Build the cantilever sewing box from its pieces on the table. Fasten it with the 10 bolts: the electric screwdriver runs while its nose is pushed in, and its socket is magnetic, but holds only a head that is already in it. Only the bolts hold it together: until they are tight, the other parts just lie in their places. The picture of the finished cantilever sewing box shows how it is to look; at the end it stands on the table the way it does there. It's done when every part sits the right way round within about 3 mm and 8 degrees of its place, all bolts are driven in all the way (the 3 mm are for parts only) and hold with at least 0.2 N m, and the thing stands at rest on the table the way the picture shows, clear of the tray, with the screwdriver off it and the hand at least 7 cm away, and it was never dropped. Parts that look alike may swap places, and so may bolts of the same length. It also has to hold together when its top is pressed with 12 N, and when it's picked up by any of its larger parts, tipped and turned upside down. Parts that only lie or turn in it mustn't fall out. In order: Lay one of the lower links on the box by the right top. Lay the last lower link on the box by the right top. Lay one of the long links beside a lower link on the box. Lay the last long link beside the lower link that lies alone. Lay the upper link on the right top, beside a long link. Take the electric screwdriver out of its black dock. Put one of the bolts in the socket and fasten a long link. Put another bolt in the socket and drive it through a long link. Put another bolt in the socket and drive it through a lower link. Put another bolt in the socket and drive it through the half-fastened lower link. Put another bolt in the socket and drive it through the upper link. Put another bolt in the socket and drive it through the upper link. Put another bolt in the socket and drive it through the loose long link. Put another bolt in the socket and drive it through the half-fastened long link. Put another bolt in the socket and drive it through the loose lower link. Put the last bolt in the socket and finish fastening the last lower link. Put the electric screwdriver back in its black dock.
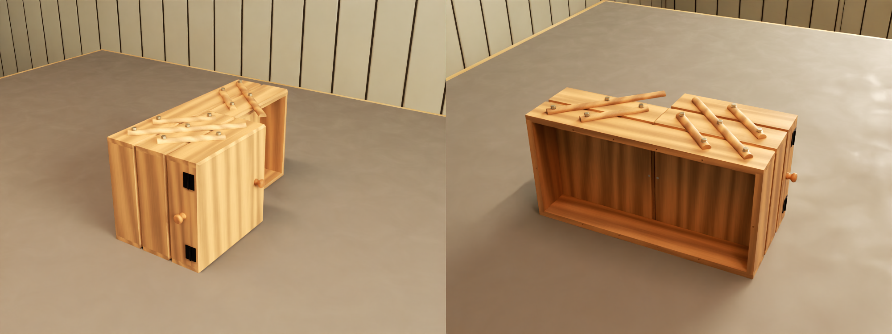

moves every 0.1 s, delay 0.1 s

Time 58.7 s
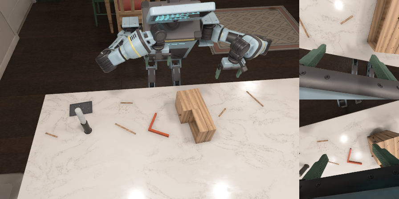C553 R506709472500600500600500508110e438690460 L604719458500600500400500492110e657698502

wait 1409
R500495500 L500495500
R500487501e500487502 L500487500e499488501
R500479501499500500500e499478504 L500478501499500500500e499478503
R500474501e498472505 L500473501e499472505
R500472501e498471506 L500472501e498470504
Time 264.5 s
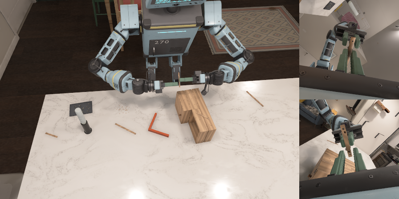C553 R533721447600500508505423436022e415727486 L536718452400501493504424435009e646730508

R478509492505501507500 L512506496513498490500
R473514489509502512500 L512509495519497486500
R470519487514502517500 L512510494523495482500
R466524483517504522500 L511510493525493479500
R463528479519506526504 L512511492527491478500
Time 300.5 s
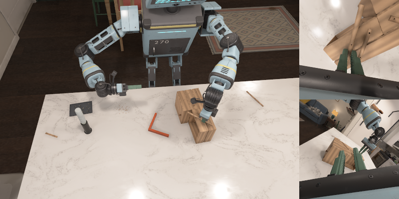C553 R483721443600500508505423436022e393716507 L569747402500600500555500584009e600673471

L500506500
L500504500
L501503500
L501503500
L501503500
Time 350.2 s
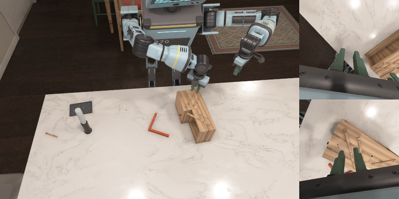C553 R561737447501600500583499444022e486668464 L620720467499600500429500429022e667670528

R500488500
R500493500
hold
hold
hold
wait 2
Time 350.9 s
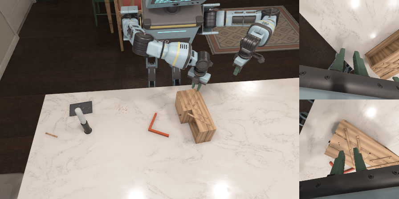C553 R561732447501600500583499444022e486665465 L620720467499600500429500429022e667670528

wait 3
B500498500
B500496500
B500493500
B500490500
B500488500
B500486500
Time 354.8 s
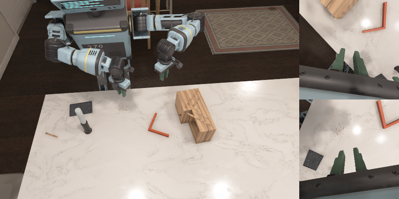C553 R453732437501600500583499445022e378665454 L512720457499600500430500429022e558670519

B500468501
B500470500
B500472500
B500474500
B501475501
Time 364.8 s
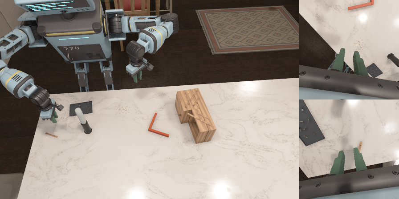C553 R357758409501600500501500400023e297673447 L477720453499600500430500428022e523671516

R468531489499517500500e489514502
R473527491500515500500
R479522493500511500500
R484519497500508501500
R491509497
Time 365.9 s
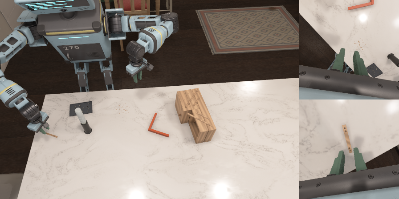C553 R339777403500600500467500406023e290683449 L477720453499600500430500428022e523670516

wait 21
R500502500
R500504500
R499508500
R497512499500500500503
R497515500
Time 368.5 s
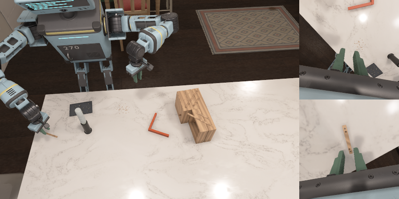C553 R339778403500600500467500406023e290684449 L477720453499600500430500428022e523670516

R498515502500500500492e496514500
R499513502
R499511501
R501505498
R500506501
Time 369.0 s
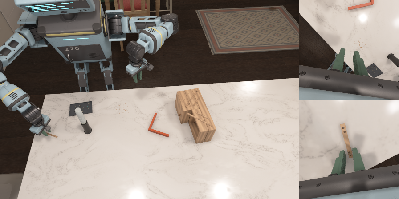C553 R338785403500600500467500406019e290690448 L477719453499600500430499428022e523671516

R500503500
R500501500499500500503
R500500500499500500490
hold
hold
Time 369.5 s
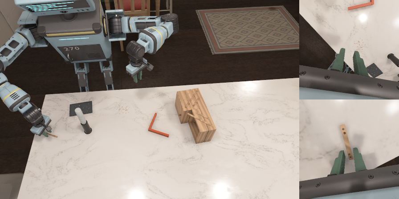C553 R338787403500600499467499406021e290691448 L477720453499600500430500428022e523671516

hold
hold
R500500500501500500497
hold
R500500500500500500500
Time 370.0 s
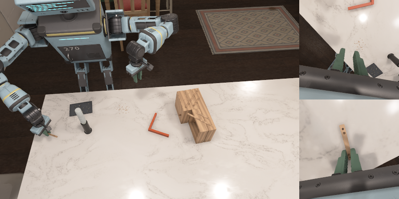C553 R338787403500600500467500406009e290691448 L477720453499600500430500428022e523671516

hold
hold
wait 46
R500499500 L498500500500500502500
R501496500 L494500499500500504500
R501492500 L486501498499500509500
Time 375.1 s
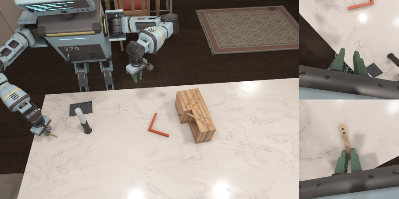C553 R338787403500600500467500406009e290691448 L477720453498600500430499428022e523671516

R501489500 L476502496498500515504
R502485501500498498500 L466502494498500521500e501504501
R505480502500496496500 L457502492498500526500
R510476504500493491500 L449500490497500531500
R516474509500489486500 L446499488497500533500
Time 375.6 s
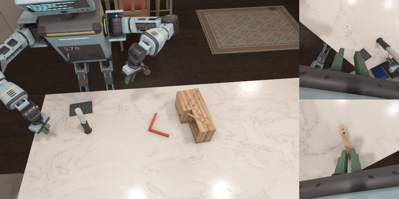C553 R339780404503600499470500405009e287687449 L462720451468595497434475429026e523673516

R523472513498485481500 L447498486497500533500e499511491
R528470515497481476500 L448497486497500534503
R530469517495479473500 L448497487497500534500
R529470519494479472500 L447498489497500533496
R529468519491480471500 L448496490496500532500
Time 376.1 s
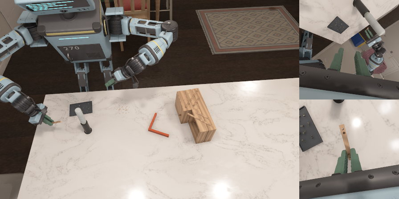C553 R352764411539592501500501400009e274687456 L433719444419558494461439431029e522681510

R530467520489482470500 L451494491497499532500e490534477
R532465519487483470500 L456494492497499529500
R532464517486484471500 L461496494497499523500
R531462516484486470500 L468497495498500516500
R529463517483489470500e497530512 L476500496499500510500
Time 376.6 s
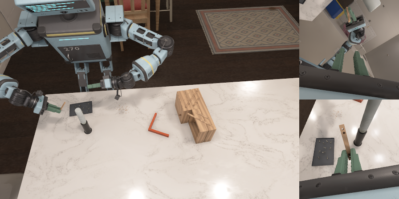C553 R368745421580560505527471408009e264699464 L408717439401510491499424435024e517699498

R527464516482491471500 L484500498500500505500
R527465516482493471500 L490500500500500502500
R527472515484495475500 L496502501
R525476512487497480500 L499500501
R522483510491498485500
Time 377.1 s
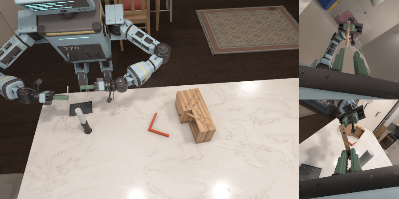C553 R383726429599515507515432429009e265717470 L400717438400500491506423436024e512706494

R518489507494499490500
R513494504497500495500
R509498502
hold
R501501500
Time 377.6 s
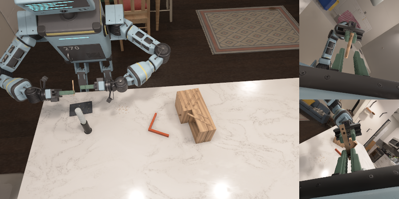C553 R391721433600500508505423437009e271725469 L400717438400500491506423436024e512706494

hold
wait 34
L499500500
L498500500500499502500
L496501500500498503500
L492502500499496506500e495524504
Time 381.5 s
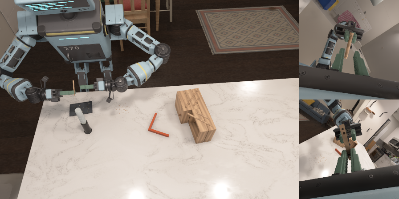C553 R392721433600500508505423436009e272725469 L400717438400499491507423436024e512706494

L487501500499495508500
L486502500500495508500e489533504
L487501499499496507503
L489501499499497504500
L490499499500499502492e492511499
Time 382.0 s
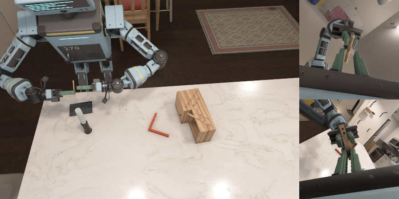C553 R392721433600500508505423436009e271726469 L394718438402487483521424438027e508721495

L492498499
L495499499500500500490
L498500499e498506500
L499500500
hold
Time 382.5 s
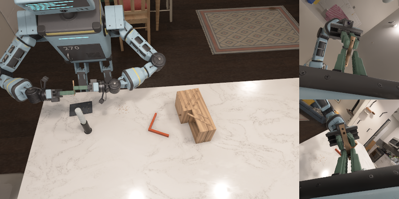C553 R392721433600500508505423436009e272725469 L390717437403485482523424439017e505724494

R500499500
L500500500500500500491
hold
hold
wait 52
R500500500500500500513
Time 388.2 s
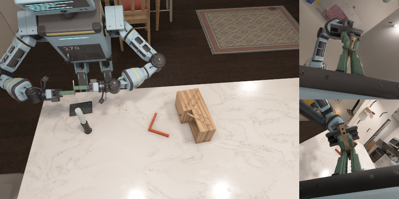C553 R392721433600500508505423436009e272726469 L390717437403485482523425438009e505725494

hold
hold
R499500500 Le499505503
R496500500 L502500501
R493500499 L506501501501500500500
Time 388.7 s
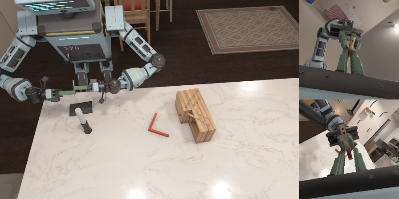C553 R391721433600500508505423436022e271725469 L390717437403485482523425438009e504726495

R489500499 L510502501503500500500
R484500499500500502500e487490504 L517503502508501499500
R478500501499500506500 L524504502515501497500
R471501501499500512500 L531504502523501496500
R463502501499499517500 L536506501530501495500
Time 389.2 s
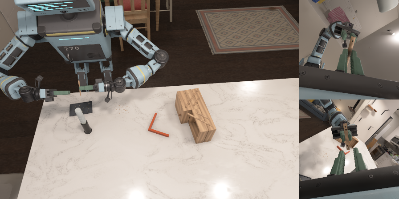C553 R382721433599506508510423437022e266721472 L399719438402491481520436426009e510722499

R456502502498499522500 L539508500535501494500
R450502504498500527500 L540507501538499494500
R448500505498500531500 L541507502540497494500
R448499505497500532500 L541507502540495494500
R448499504497500532500e489469512 L541507502540493493500e510469518
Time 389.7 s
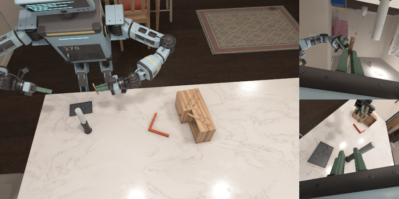C553 R357721434585551507544434440022e251699479 L421723439403514481519496402009e521702508

R445500503498499532500 L540507503540491493500
R443499503498499532500 L540505503539489493500
R441499504498500532500 L542505503538488493500
R441498503497500532500 L542504502537486493500
R443498503498499531500e499487503 L542506501537483493500
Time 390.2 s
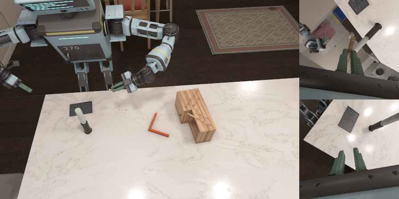C553 R326721436542591503574467442022e247687485 L444725441410540482539558429009e525689518

R451498502499499527500 L541507501536481493500
R461497501499499522500 L541507501535480492500
R473499501499500516500 L541507503535479492500
R484498501499500510500 L542504503533477492500
R492499501500499506500 L542504503531475492500
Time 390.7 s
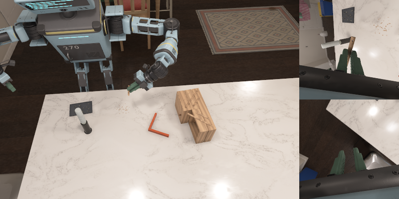C553 R304720437504600500581497442022e246683487 L467729442423562485563577496009e527685525

L543503503530473492500
L545503503529472491500
L545504503527471491500
L544504503525470491500
L543505503524469491500
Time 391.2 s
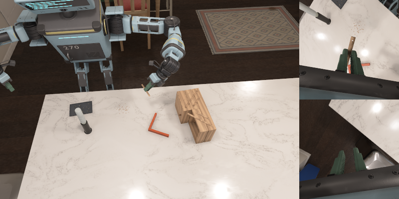C553 R303719437500600500582500443022e246682486 L491731444441580488556551566009e527684528

L543506503523467490500
L543506503521466490500
L543506503519465489500
L544506502517465489500
L545505501515464489500
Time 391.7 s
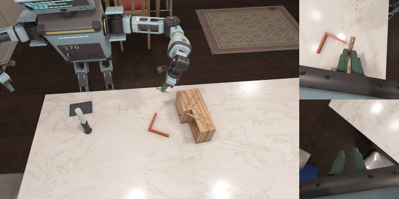C553 R303719437500600500582500443022e246682486 L515734446463593492506510599009e527683528

L546504500513463488500e498493493
L545504500511463488500
L544504501509463488500
L540507502508465489500
L535506501506470490500
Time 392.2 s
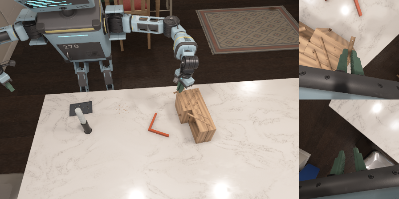C553 R303720437500600500582500443022e246681487 L539736447488599497440495580009e526681524

L527506501504477492500
L518506501502484494500
L510505501501491496500e500497499
L504503501500496498500
L500501499
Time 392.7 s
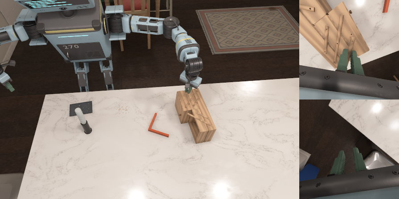C553 R303720437500600500582500443022e246681486 L550740448499600500417499556009e526680521

hold
L500500500
hold
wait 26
L500503500
L500506499
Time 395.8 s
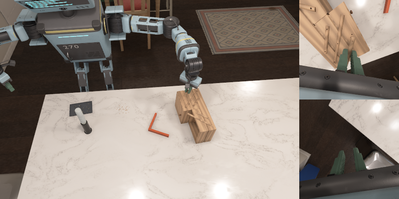C553 R303719437500600500582500443022e246682486 L550740448499600500417500556009e526680521

L500509498
L499512498
L499513499
L499513499
L499511499
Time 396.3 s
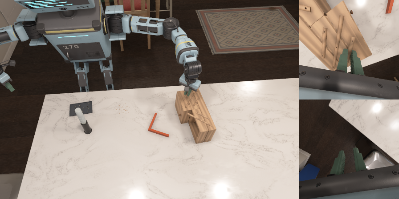C553 R303719437500600500582500443022e246682486 L550746447499600500417500556009e525681520

L499508499
L500506499
L500504500
L500503500
L500503500
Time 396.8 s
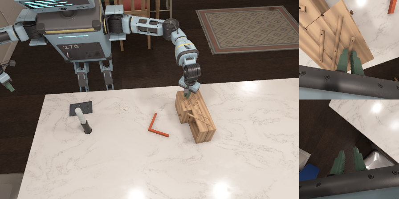C553 R303719437500600500582500443022e246682486 L550749447499600500417500556009e525682519

L499503500
hold
L500502500
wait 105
L499501500
L499501500500500500513
hold
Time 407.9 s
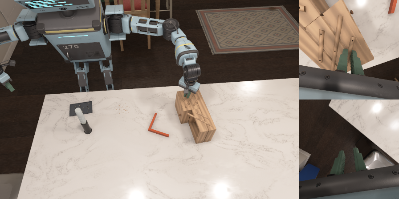C553 R303719437500600500582500443022e246682486 L550750447500600500417500556009e525683519

hold
hold
L501499500
L501497500
L500494500
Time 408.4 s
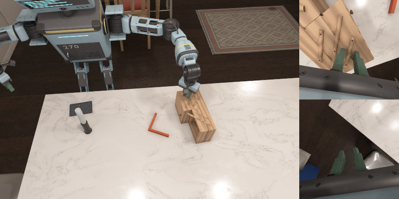C553 R303719437500600500582500443022e246682486 L550750447499600500417500556022e525683519

L499490500
L497487500
L493486498500502500500
L485486496500504500505
L476486492500506500500
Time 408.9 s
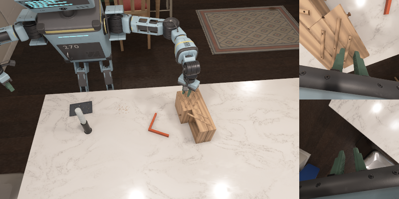C553 R303719437500600500582500443022e246682486 L547743446499600499418500557025e525681520

L466487490500507500500
L454488489500509500500
L449489490500510500503e498493494
L450490489500511500500
L450492488501511500503
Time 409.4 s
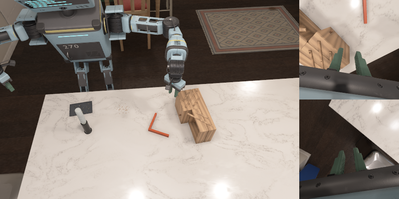C553 R303719437500600500582500443022e246681487 L525736441500600499428501570030e525679519

L449496488501511501500
L449494486500511501503e492491480
Re500503500 L450493487500511500500
L449492487500511500503e489490475
L450495487501511501500
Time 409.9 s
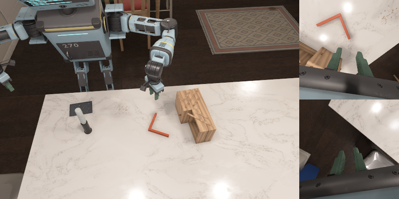C553 R303720437500600500582500443022e246680487 L498733434500600500445500583039e521675509

L451491485500511501503
L451493487500511500500
L450493489500511500500e481490473
L449493491500511500500
L449492491499511501505
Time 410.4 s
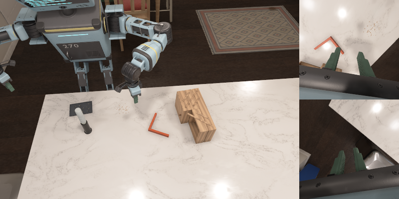C553 R303719437500600500582500443022e246682486 L470729427500600500463500593042e512671493

L450493490500511501500e475492472
L452489488500510500503
L451490488500511500500
L448488487499511500503
L449493488500511500500
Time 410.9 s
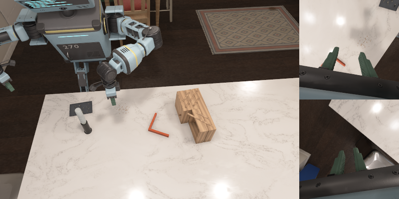C553 R303719437500600500582500443022e246682486 L443724421500600500483500599053e498666478

L450493488500511501503
L451493489500511501500e461494479
L452492489500511500503
L452492488500511500500
L455495488500510500500
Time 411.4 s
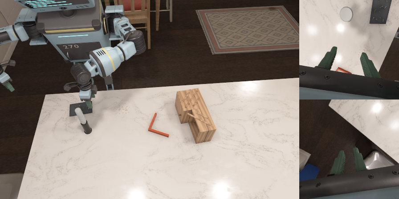C553 R303719437500600500582500443022e246682486 L416720414500600501504499600059e477663465

L462497489499508500500
L469500491499506500503
L479503494500504501500
L487505496500503501500
L495505497
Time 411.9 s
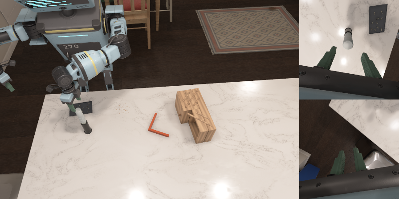C553 R303719437500600500582500443022e246682486 L399719410500600501516499599062e458664460

L499504499
hold
hold
hold
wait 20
L500502500
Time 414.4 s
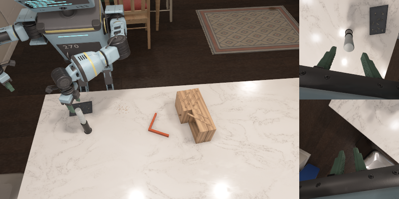C553 R303719437500600500582500443022e246682486 L398721409499600500517500599062e457665459

L500505500
L501509500
L502513501
L501519501
L499523501
